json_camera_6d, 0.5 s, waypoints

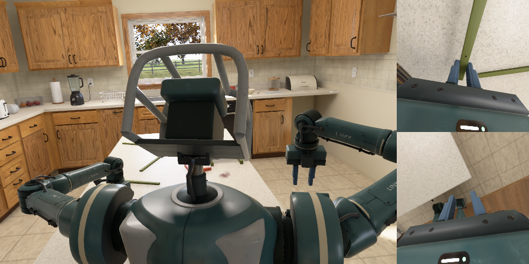R 337 158 882, 8 90 42, 98 0 -19, 36. L -318 329 1104, 5 96 26, 52 -25 82, 17. Base. Camera 662, -5 -96 -26
{"right": {"position": [0.337, 0.158, 0.882], "rotation": [0.176, -0.427, 0.887, 0.981, 0.002, -0.194], "gripper": 0.036}, "left": {"position": [-0.318, 0.329, 1.104], "rotation": [-0.855, -0.093, 0.511, 0.517, -0.246, 0.820], "gripper": 0.017}, "base": [0.000, 0.000, 0.000]}

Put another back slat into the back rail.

{"right": {"position": [0.337, 0.158, 0.882], "rotation": [0.176, -0.427, 0.887, 0.981, 0.002, -0.194], "gripper": 0.036}, "left": {"position": [-0.194, 0.242, 1.058], "rotation": [-0.458, -0.273, 0.846, 0.887, -0.203, 0.415], "gripper": 0.000}, "base": [0.000, 0.000, 0.000]}
